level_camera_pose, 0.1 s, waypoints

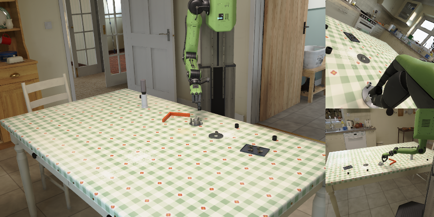R 179 605 1802, 1 95 -30, -9 -30 -95, 8, tips 16 30 124, 16 61 125, 7 45 62, -10 44 55. Base. Camera 686, -2 32 95, 100 5 0
R545651700501595470491470405008t500500500i500500500m500500500r500500500 B500500500

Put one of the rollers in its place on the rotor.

R540651698501595470491470405000t502514496i502487496r500499500
